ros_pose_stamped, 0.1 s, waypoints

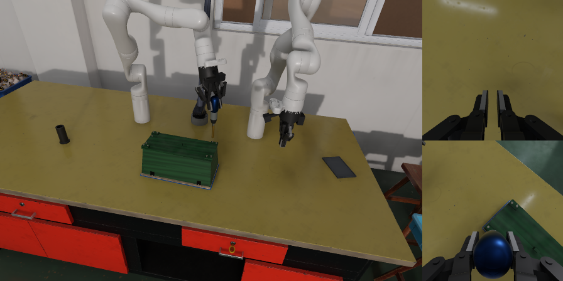R 388 136 332, 32 28 -90, 67 -75 0, 35. L 432 422 232, 0 0 -100, -98 -17 0, 11. Camera 1310 262 809, -81 -11 -58, -17 98 5
right_pose: {position: {x: 0.3882, y: 0.1358, z: 0.3317}, orientation: {x: -0.912, y: -0.347, z: -0.204, w: 0.078}}
right_gripper: {position: 0.0350}
left_pose: {position: {x: 0.4320, y: 0.4220, z: 0.2323}, orientation: {x: 0.766, y: -0.643, z: 0.003, w: 0.000}}
left_gripper: {position: 0.0111}

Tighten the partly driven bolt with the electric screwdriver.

right_pose: {position: {x: 0.3879, y: 0.1363, z: 0.3330}, orientation: {x: -0.912, y: -0.348, z: -0.205, w: 0.077}}
right_gripper: {position: 0.0252}
left_pose: {position: {x: 0.4320, y: 0.4220, z: 0.2327}, orientation: {x: 0.766, y: -0.643, z: 0.003, w: 0.000}}
